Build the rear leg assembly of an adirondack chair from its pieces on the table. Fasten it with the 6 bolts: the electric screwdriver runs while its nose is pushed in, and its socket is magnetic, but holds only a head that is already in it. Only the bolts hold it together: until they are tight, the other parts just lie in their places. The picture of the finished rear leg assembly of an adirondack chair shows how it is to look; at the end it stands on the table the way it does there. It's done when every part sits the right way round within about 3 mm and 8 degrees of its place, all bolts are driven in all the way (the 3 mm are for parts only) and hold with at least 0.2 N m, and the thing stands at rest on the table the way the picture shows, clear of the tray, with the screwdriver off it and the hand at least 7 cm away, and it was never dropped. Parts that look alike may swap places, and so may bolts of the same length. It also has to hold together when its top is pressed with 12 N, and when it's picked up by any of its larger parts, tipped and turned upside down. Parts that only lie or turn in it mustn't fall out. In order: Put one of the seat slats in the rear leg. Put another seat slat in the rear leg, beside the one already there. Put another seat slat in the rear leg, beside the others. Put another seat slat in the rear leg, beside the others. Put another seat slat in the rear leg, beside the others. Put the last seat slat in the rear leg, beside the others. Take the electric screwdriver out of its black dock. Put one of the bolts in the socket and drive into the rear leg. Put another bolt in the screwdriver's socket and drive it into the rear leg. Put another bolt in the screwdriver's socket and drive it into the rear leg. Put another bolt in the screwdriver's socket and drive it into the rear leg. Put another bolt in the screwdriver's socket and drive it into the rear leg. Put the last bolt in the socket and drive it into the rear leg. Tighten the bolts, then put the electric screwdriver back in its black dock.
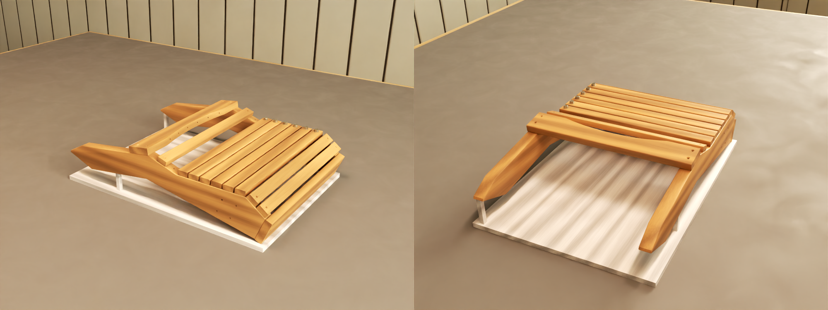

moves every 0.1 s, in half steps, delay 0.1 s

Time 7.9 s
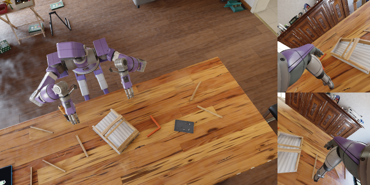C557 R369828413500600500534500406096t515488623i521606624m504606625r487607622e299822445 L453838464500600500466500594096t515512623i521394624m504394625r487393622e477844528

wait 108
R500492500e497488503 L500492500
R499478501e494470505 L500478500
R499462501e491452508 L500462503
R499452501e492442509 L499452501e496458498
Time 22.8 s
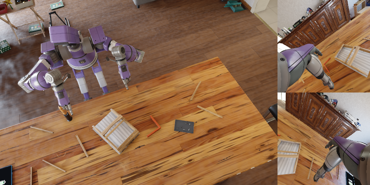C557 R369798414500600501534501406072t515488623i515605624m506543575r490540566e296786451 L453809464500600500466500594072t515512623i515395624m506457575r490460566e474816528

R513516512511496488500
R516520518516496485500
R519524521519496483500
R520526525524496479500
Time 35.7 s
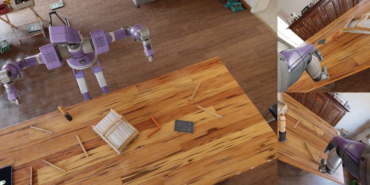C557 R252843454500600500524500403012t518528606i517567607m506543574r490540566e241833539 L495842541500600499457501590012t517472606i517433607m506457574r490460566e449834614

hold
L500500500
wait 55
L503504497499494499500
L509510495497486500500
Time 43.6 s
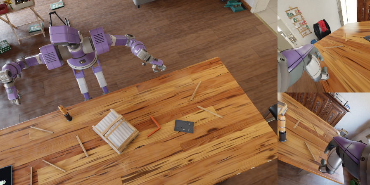C557 R252843454499600500524500403012t518528606i517567607m506543574r490540566e241833539 L518867527517596479402515490012t517472606i517433607m506457574r490460566e454846600

L522526483492464500500
L524526482492464500500
L522526483492464500500
L524526484492462500500
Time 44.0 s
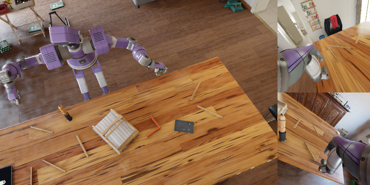C557 R252842454500600500524500403012t518528606i517567607m506543574r490540566e241833539 L523873523523595478409514461012t517472606i517433607m506457574r490460566e458850589

L524526484493464498500
L522526483492464500500e512510447
L521528484492464500500
L521526484492464500500
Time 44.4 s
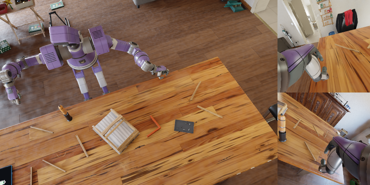C557 R252842454500600500524500403012t518528606i517567607m506543574r490540566e241833539 L528879520529593480422511438012t517472606i517433607m506457574r490460566e460852578

L522528483492462500500
L524526482492464500500
L522528483493464498500
L522528483492464497500
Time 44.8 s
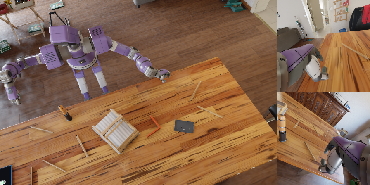C557 R252843454500600500524500403012t518528606i517567607m506543574r490540566e241833539 L532883517534592482439507421012t517472606i517433607m506457574r490460566e461855568

L522526483490464498500
L522526483492464500500
L519522486493468498500
L515516487496476498500
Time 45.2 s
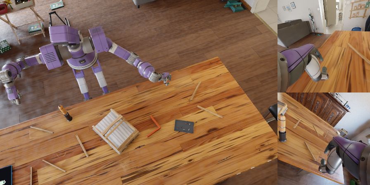C557 R252842454500600500524500403012t518528606i517567607m506543574r490540566e241833539 L537889514539591486461502408012t517472606i517433607m506457574r490460566e461856554

L509510492496484498500
hold
L500502500
hold
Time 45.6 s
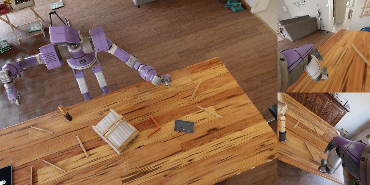C557 R252842454500600500524500403012t518528606i517567607m506543574r490540566e241833539 L540892512541590489473500404012t517472606i517433607m506457574r490460566e461854547

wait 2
B500501500
B501503499
B502507497
B503511495
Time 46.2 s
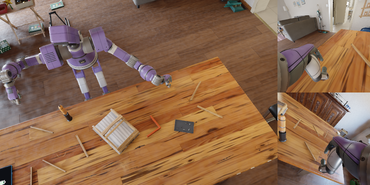C557 R252843454500600500524500403012t518528606i517567607m506543574r490540566e241833539 L540891512541590489473500404012t517472606i517433607m506457574r490460566e461854547

B504515494
B506518493
B507522491
B508525490
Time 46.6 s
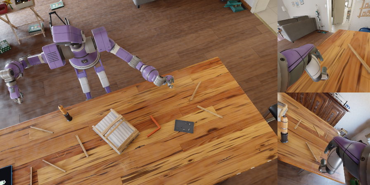C557 R256842456500600500522500403012t518528606i517567607m506543574r490540566e247833542 L545891509541590488472500404012t517472606i517433607m506457574r490460566e467854545

B508528489
B509529488
B510532487
B510534486
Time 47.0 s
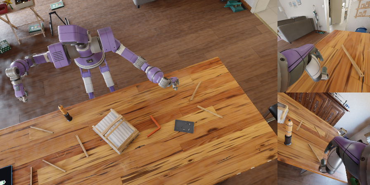C557 R265842460500600500519500402012t518528606i517567607m506543574r490540566e258833545 L555892504541590487469500405012t517472606i517433607m506457574r490460566e478854542

B511537485
B512538485
B512540484
B512541483
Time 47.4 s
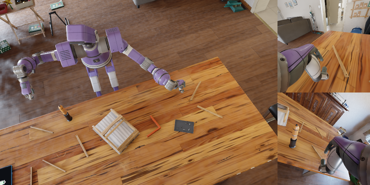C557 R278843464500600500515500401012t518528606i517567607m506543574r490540566e277833551 L569891495540590485464500407012t517472606i517433607m506457574r490460566e497854536

B513541483
B513542483
B513541484
B512541484
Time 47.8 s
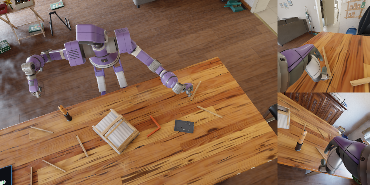C557 R291843469500600500510500400012t518528606i517567607m506543574r490540566e294833555 L584892485539590483460500408012t517472606i517433607m506457574r490460566e513854530

B512540484
B512540484
B512537485
B511536485
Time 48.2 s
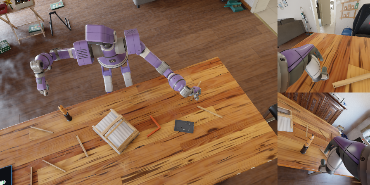C557 R303842472499600500506500400012t518528606i517567607m506543574r490540566e307833558 L596892477538590481456500410012t517472606i517433607m506457574r490460566e525854525

B510534486
B510532487
B509529488
B508526489
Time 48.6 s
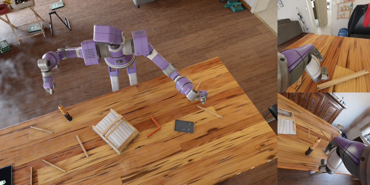C557 R314842475500600500502500400012t518528606i517567607m506543574r490540566e322833560 L607892468538590480453500412012t517472606i517433607m506457574r490460566e538854519

B507523491
B506520492
B505517493
B504513495
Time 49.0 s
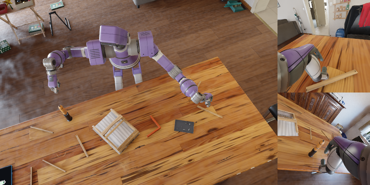C557 R323842476499600500499500400012t518528606i517567607m506543574r490540566e334833562 L616892460537590479450500414012t517472606i517433607m506457574r490460566e549854513

B503509497
B501506498
hold
hold
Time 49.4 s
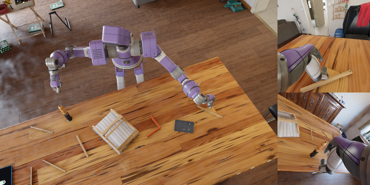C557 R326842477499600500498500400012t518528606i517567607m506543574r490540566e337833562 L618892458537590478449500414012t517472606i517433607m506457574r490460566e551854512

hold
hold
hold
hold
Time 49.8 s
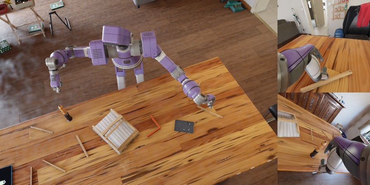C557 R325843477500600500498500400012t518528606i517567607m506543574r490540566e337833562 L618892458537590478449500414012t517472606i517433607m506457574r490460566e551854512

hold
hold
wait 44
Re502518487
Re506536473
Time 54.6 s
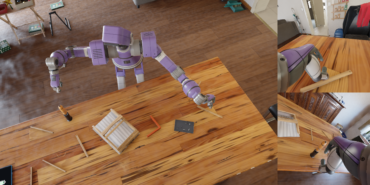C557 R326842477499600500498500400012t518528606i517567607m506543574r490540566e337834562 L618892458537590478449500414012t517472606i517433607m506457574r490460566e551854512

Re508546464
Re508542461
Re508542458
Re510540457
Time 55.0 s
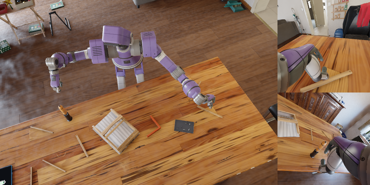C557 R326842477500600500498500400012t518528606i517567607m506543574r490540566e338841556 L618892458537590478449500414012t517472606i517433607m506457574r490460566e551854512

Re509534459
hold
hold
hold
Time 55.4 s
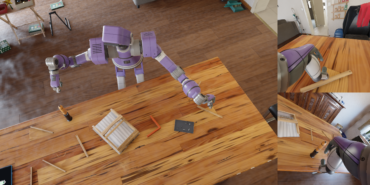C557 R325842477500600500498500400012t518528606i517567607m506543574r490540566e340847549 L618892458537590478449500414012t517472606i517433607m506457574r490460566e551854512

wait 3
R500500494499504499500 L496498498500504500500
R498498483497510497500e493488507 L487492498501512499500
R495498467496518496500e487480506 L478486496504520499500
R493498456493526495500 L469482495506530498500
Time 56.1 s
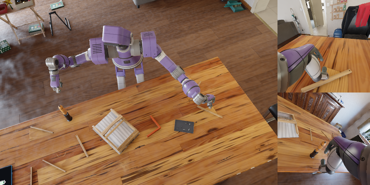C557 R325842474501600499493499400012t518528606i517567607m506543574r490540566e339845549 L617891458536590477444501417012t517472606i517433607m506457574r490460566e552856515

R490498447492534494500 L464478492509536498500
R490496444492536494500 L461476492509536498500
R491498441491536492500 L461476492509538498500
R491498441491534492500 L461476492507538496500
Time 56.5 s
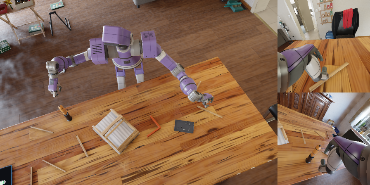C557 R324842463505600493470495405012t518528606i517567607m506543574r490540566e336843545 L609886456532591474426507433012t517472606i517433607m506457574r490460566e553858524

R492498443491534492500 L462476491507538496500
R492498443492534494500 L461476489509538498500
R492498443492534494500 L461478489509538498500e517486531
R492498443492534494500 L461478489509538498500
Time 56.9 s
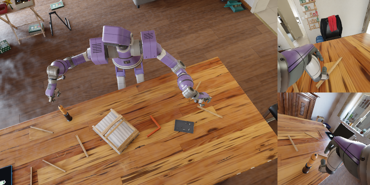C557 R322841451508599486448492415012t518528606i517567607m506543574r490540566e333839538 L600881454527592471411512457012t517472606i517433607m506457574r490460566e555856531

R492498443491536492500 L459478491507538499500
R492496443491536492500 L461476492507536499500
R492496443491536492500 L461476492509538498500
R493496444492534494500 L462476491509538498500
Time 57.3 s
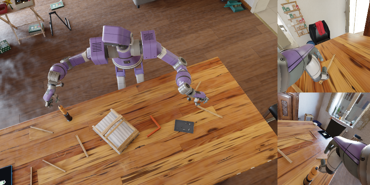C557 R321841440509597479430491429012t518528606i517567607m506543574r490540566e331835533 L593877452521593470403515479012t517472606i517433607m506457574r490460566e558854535

R493498442492534494500 L462476491509538498500
R493498444491534492500 L462476491507538499500e520476520
R492504443491536492500e484428464 L459476491507538499500
R493516444492534494500 L461476489507538496500
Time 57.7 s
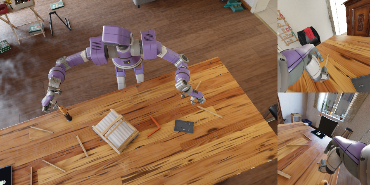C557 R319840428508596472415492449012t518528606i517567607m506543574r490540566e327825524 L585872450515595471402518507012t517472606i517433607m506457574r490460566e561850539

R496534447492530494500 L461476489507536496500
R493556456492528494500e501352456 L464478489507534499500
R491572460493528495500 L465478491507534499500
R497584457495526494500 L465478491507534499500
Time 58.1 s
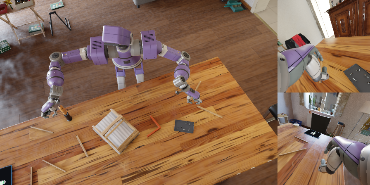C557 R318847417505594465405494470012t518528606i517567607m506543574r490540566e325800517 L576867448510596473407519533012t517472606i517433607m506457574r490460566e564846541

R501588453493526493500 L462478488507536499500
R498594453493526493500 L462476488509538498500e515470502
R500594455493526493500 L461476489509538498500
R501580462493522495500 L461476489507538499500
